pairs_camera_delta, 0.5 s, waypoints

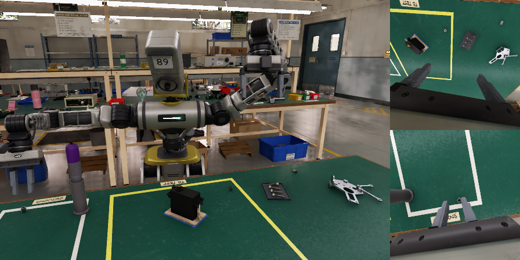R -536 187 793, 10 99 -5, -95 8 -29, 30. L 218 -116 825, 2 100 4, 99 -2 10, 110. Base. Camera 1234, -1 -96 -28

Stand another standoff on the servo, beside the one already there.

R: position x=-6 y=+25 z=+10 rotation rx=+0.1 ry=+0.9 rz=+0.1 | L: position x=+90 y=+127 z=+39 rotation rx=-0.4 ry=-0.4 rz=-0.4 | base forward=+0 left=+0 turn_left=+0.0
